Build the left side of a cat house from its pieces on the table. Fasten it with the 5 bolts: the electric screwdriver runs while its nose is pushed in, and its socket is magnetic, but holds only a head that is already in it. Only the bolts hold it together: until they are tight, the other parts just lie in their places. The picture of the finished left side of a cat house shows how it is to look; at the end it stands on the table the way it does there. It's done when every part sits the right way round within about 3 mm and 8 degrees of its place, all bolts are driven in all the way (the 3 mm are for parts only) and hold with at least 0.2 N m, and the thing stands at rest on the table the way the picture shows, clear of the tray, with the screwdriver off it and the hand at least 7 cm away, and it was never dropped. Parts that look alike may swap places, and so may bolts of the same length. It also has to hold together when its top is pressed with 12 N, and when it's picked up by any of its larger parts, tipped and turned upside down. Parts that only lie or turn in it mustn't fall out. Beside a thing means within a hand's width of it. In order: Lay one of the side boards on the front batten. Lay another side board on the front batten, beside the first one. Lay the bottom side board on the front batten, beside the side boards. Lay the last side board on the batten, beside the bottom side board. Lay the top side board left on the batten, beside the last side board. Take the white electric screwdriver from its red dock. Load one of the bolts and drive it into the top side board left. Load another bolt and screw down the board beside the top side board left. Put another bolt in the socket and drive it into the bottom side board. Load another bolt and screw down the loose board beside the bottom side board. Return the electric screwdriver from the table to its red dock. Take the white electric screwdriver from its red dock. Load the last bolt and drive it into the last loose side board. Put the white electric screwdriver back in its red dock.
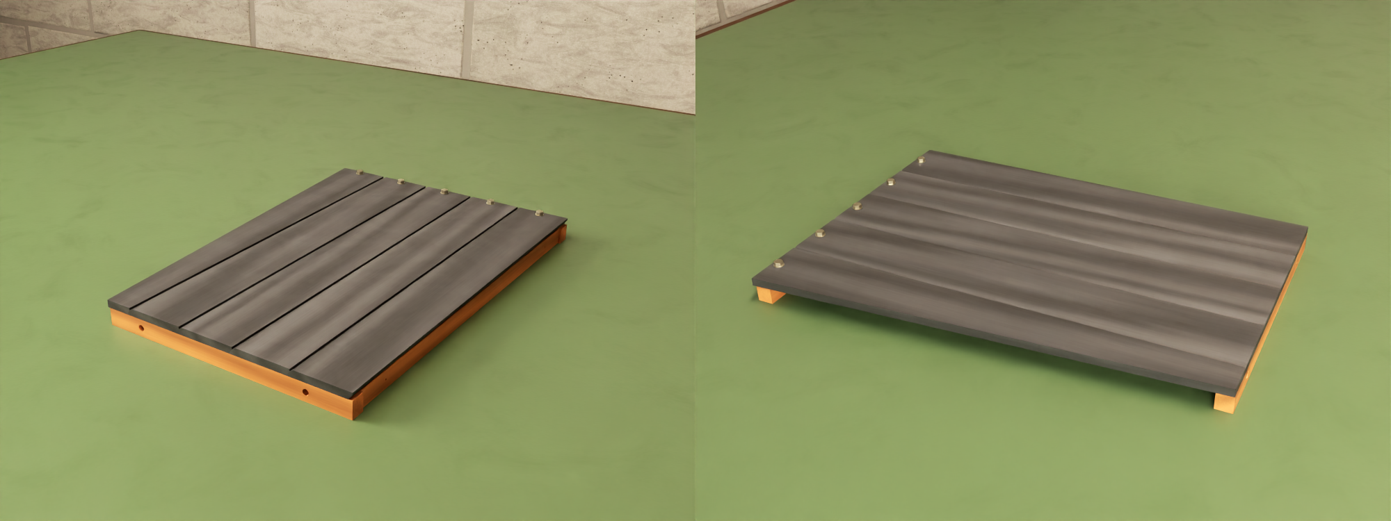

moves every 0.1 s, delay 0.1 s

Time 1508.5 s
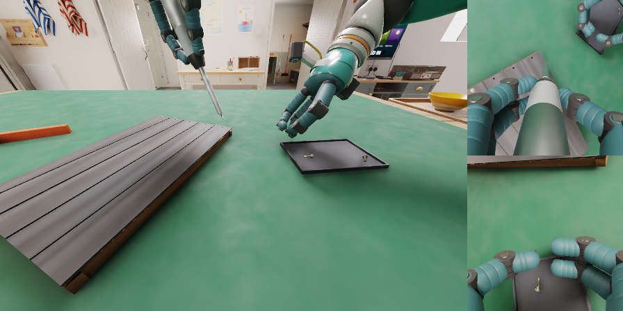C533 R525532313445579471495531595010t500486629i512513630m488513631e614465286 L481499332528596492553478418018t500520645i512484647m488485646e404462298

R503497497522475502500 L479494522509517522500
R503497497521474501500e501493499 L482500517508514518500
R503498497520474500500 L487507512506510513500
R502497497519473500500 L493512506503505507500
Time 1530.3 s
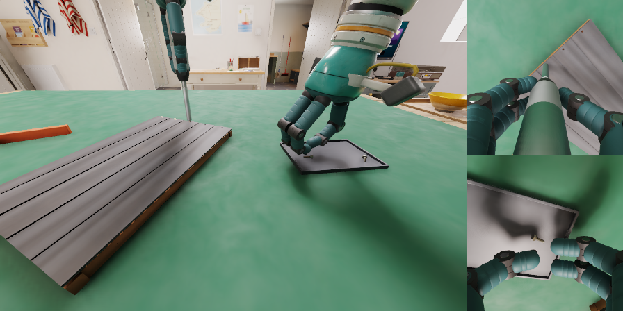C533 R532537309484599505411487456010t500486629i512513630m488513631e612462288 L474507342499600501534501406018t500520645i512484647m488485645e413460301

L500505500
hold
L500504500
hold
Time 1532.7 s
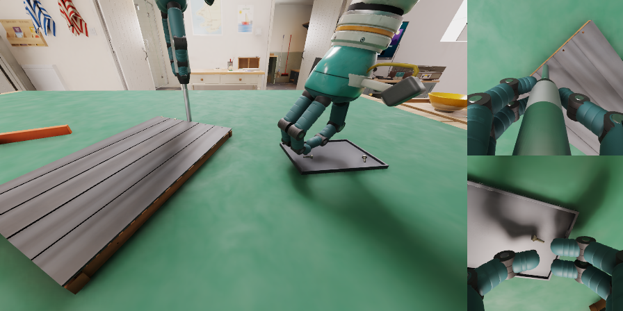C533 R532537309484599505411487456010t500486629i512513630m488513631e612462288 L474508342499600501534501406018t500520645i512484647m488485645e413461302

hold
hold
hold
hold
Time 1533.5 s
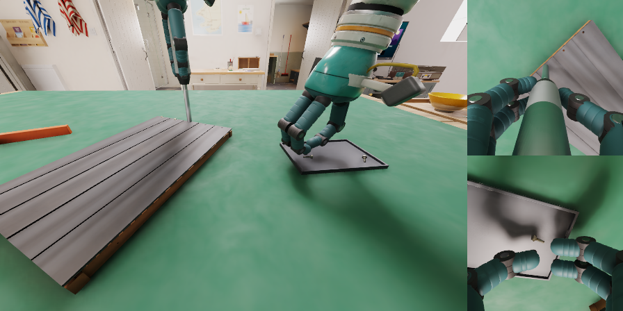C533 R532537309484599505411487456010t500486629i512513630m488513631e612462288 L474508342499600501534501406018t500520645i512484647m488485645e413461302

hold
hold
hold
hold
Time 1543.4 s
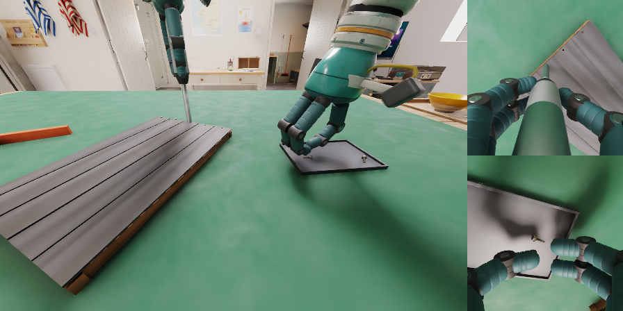C533 R532537309484599505411487456010t500486629i512513630m488513631e611462288 L472508344507600493534491406018t500520645i512484647m488485646e412465301

L481506518484500484500
L481509518483499483500
L483509517484499484500
L488506512489500489500
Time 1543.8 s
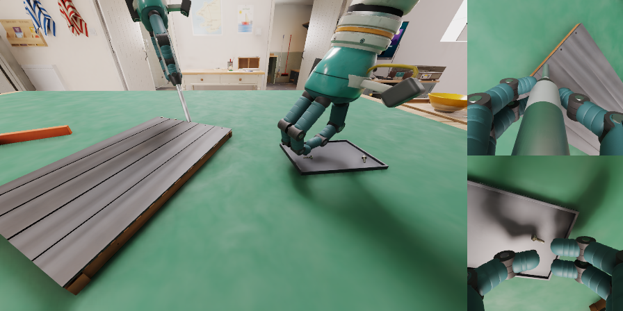C533 R532537309484599505411487456010t500486629i512513630m488513631e612462288 L465511351530590470529461413018t500520645i512484647m488485646e415469302

L493500508494501494500m500522490
L496489505498500497500
L497480502499499499500
L501471496497499498500e498483500
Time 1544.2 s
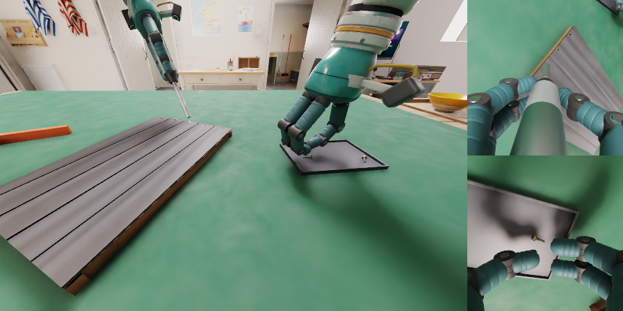C533 R532537309484599505411487456010t500486629i512513630m488513631e611462288 L463507353536586464526454415018t500520645i512484647m488485646e419467303

Re499498501 L507467488495497496500e493480499
L516468479491495494500
L523471472488494492500e487497495
L523480471487494492500
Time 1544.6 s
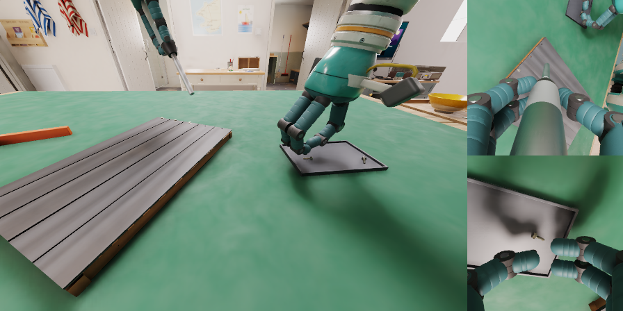C533 R532537308484599505411487456010t500486629i512513630m488513631e611462288 L469494344545578457527442423018t500520645i512484647m488485646e415463302

L519480476489495492500
L514485482491496494500
L509490488494497496500
L504495494
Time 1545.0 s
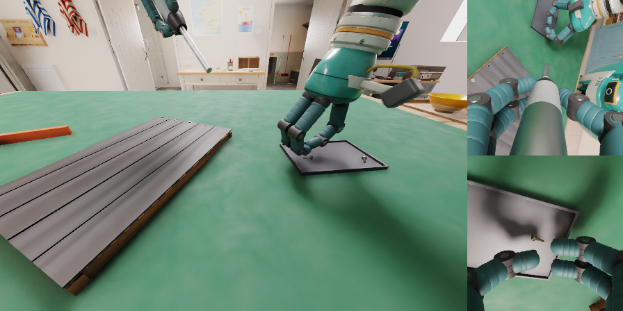C533 R532537309484599505411487456010t500486629i512513630m488513631e611462288 L476487336555568450526430433018t500520645i512484647m488485646e410465300

hold
Lt500473487
hold
hold
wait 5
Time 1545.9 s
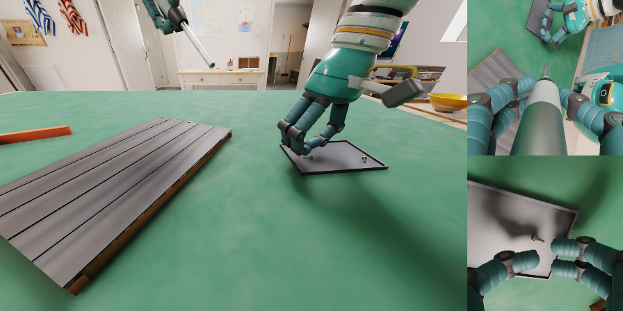C533 R532537309484599505411487456010t500486629i512513630m488513631e611462288 L476487336555567450525430434018t500520645i512484647m488485646e410465300

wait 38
R500501500500499500500
R501503500500497499500
R501505500500496499500
R500505500500496500500 L500499500m500523489
R500505500
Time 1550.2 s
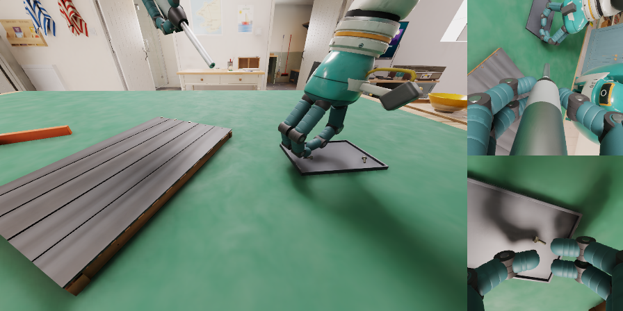C533 R532539309484599504413488453010t500486629i512513630m488513631e611462289 L476487336555567450525430434018t500520645i512484647m488485646e410465300

R500504500500499500500
R500504500
R500504500
R500504500
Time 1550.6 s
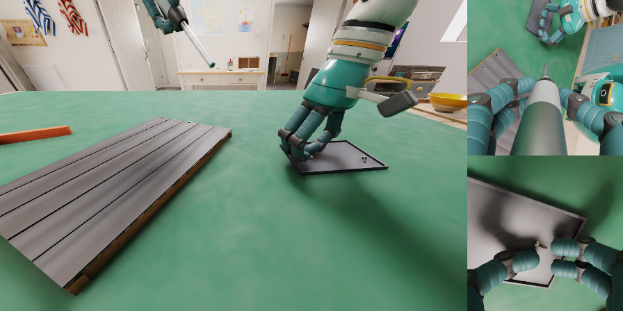C533 R532540309484599503414488451010t500486629i512513630m488513631e611463289 L476487336555567450525430434018t500520645i512484647m488485646e410465300

R500504500
R500500500
R500499499t500499502
hold
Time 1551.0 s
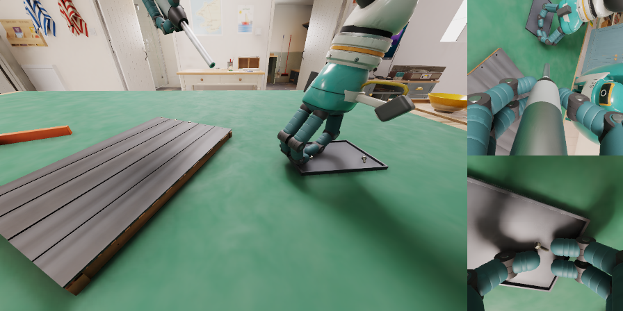C533 R532541309484599503414488451010t500486629i512513630m488513631e611464289 L476487336555567450525430434018t500520645i512484647m488485646e410465300

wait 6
Rt500501500i500499500m500498500
R499502500t500505500i500495500m500495500
R499503500
R499503500i500495500m500495500
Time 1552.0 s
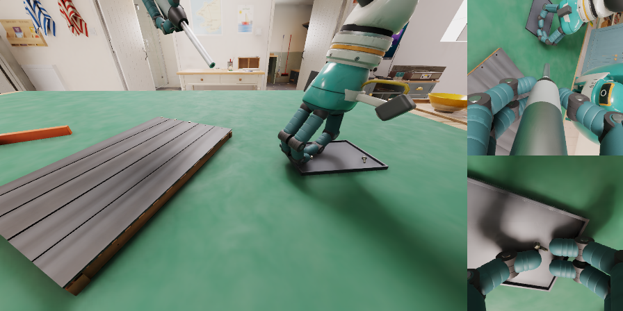C533 R532541309484599504414488451002t500490629i512510630m488509631e611464289 L476487336555567450525430434018t500520645i512484647m488485646e410465300

R500503500t500503501i500495500m500495500
hold
Rt500503501i500497501
Rt500499500i500500501m500499499
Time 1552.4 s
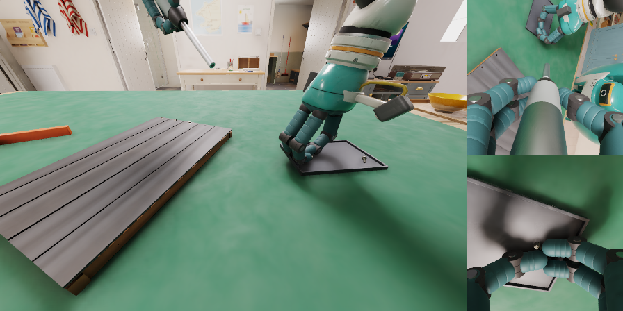C533 R532541309484599504414488451000t500494629i512505630m488505631e611464289 L476487336555567450525430434018t500520645i512484647m488485646e410465300

Rt500501499i500498500m500497498
hold
Ri500499500
hold
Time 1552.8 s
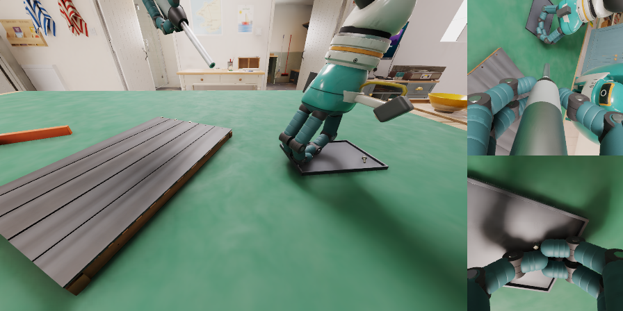C533 R532541309484599503414488451000t500494628i512504629m488503630e611464289 L476487336555567450525430434018t500520645i512484647m488485646e410465300

hold
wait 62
R500498499 L502502497503499500500
R500491499 L505506492507497499500
R499486500499503501500 L508511485512495497500
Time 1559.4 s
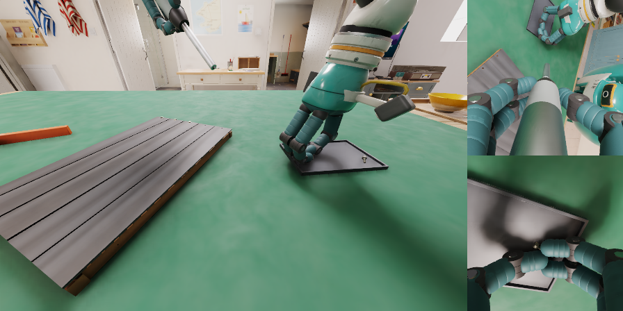C533 R532540308484599503414488451000t500494628i512504629m488503630e611463289 L477488334556569454526433431018t500520645i512484647m488485646e406466299

R499487501496510502500 L512516477517493496500
R499491502493517503500 L516520471521492495500
R499495504490524504500 L519524469523491494500
R498498504488528505500 L520526471522491494500m500523488
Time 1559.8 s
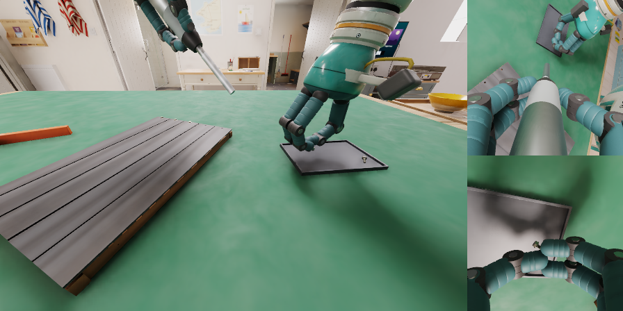C533 R531536309480598498405480475000t500494628i512504629m488503630e612462288 L484497323565574483531454417018t500520645i512484647m488485646e390471288

R497499504487530505500 L521523478516494495500
R497500503487531505500e503501497 L520519487508497497500
R497500503486531504500 L516516494503499499500t500474488
R497500503486531503500 L510511497m500523489
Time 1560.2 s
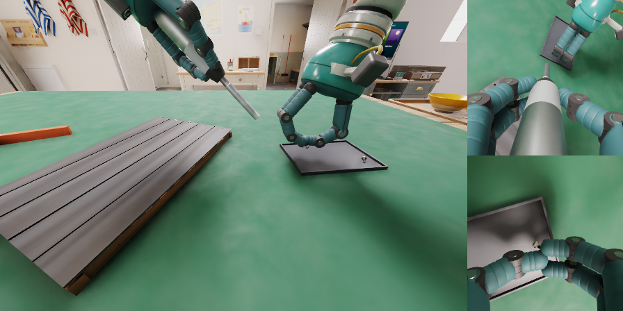C533 R530535311470595490407473524000t500494628i512504629m488503630e613463287 L493506317569573498535465413018t500520645i512484646m488485645e387475284

R497500503485530503500 L504505499
R497499503484530503500 L501500500
R497499503483530502500
R497500503482529501500e499501501
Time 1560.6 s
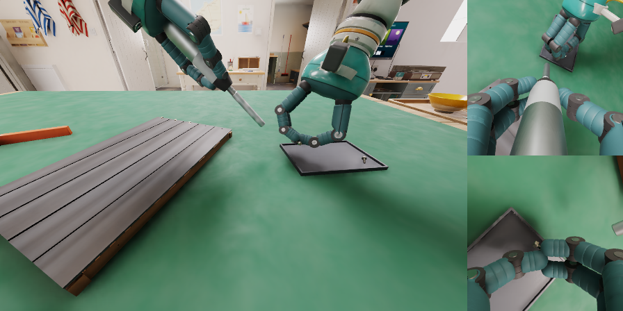C533 R528535312461590483429482568000t500494628i512504629m488503630e614465286 L494508317569573498535465413018t500520645i512484646m488485645e387476285

R497500503481528501500
R497499503480528500500
R497499504480528499500
R497500503480527499500
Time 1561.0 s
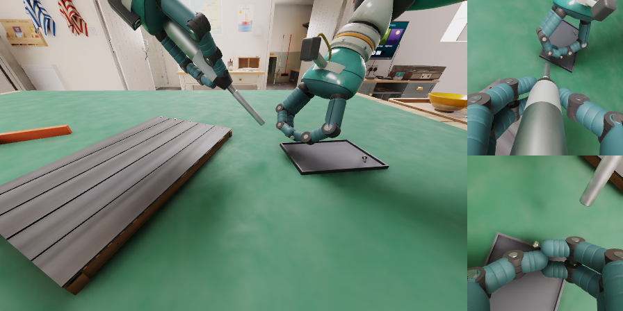C533 R526534313452584476465506593000t500494628i512504629m488503630e614466286 L494507317569573498534465413018t500520645i512484646m488485645e387476285

R497500503479526498500
R497500504478525498500e496501503
R497500503477525497500
R497500503476524497500
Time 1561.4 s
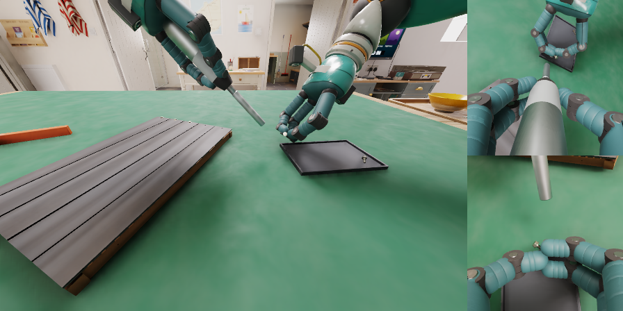C533 R525534314444577470502538592000t500494628i512504629m488503630e613467287 L494507317569573498535465413018t500520645i512484646m488485645e387476285

R497500502476524497500
R497500503477523496500
R497500502479520497500
R495499502484516498500
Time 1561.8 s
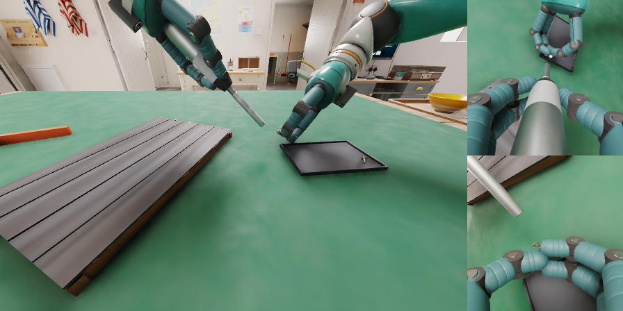C533 R523534315436568465533566568000t500494628i512504629m488503630e612470287 L494508317569573498535465413018t500520645i512484646m488485645e387476285

R493495501490510498500
R492493501495504499500
R495495500499501500500
hold
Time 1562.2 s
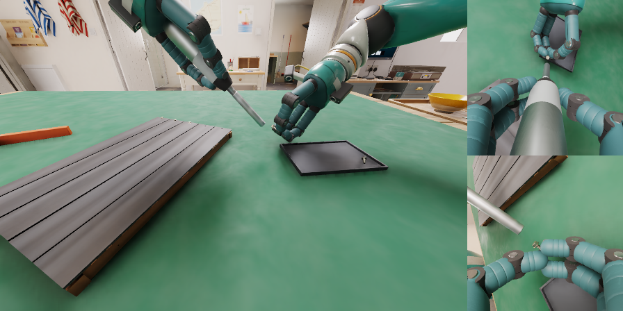C533 R521532316434566464540572558000t500494628i512504629m488503630e611470288 L494508317569573498534465413018t500520645i512484646m488485645e387476285

hold
hold
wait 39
L500499500499499500500
L502500501497496500500
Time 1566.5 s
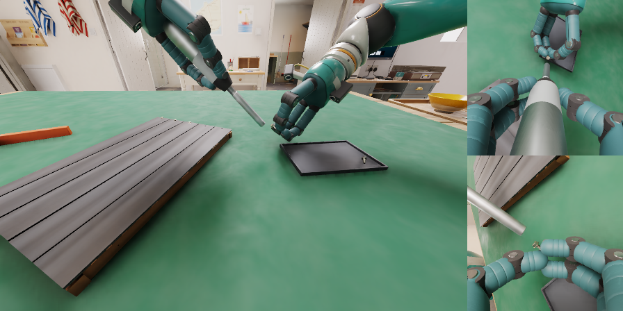C533 R521532316433566464540571558000t500494628i512504629m488503630e611470288 L494508317569573498535465413018t500520645i512484646m488485645e387476285

L504500501494493500500
L505500501491490500500
L505500502489489500500
L505500502490490500500
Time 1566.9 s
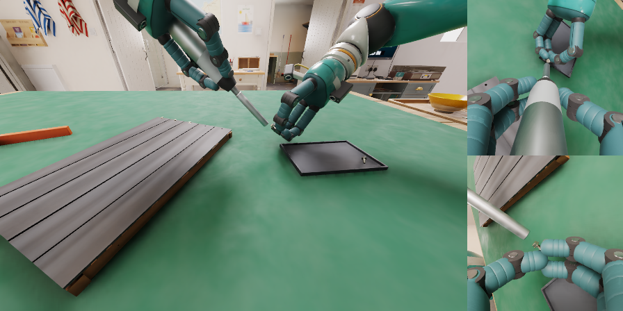C533 R521532315433566464540571558000t500494628i512504629m488503630e611470288 L496508318569572498546455424018t500520645i512484646m488485645e389476286

L504500501493492500500
L503500500496495500500
L503500499498497500500
L502500500499499500500
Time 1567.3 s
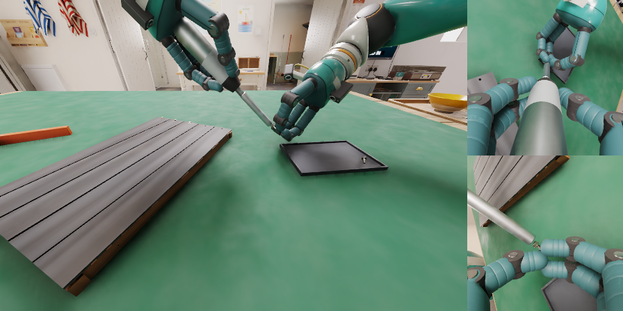C533 R521532315433566464540571558000t500494628i512504629m488503630e611470288 L497508318569572499552449432018t500520645i512484646m488485645e390476287

hold
hold
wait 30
L501500500
hold
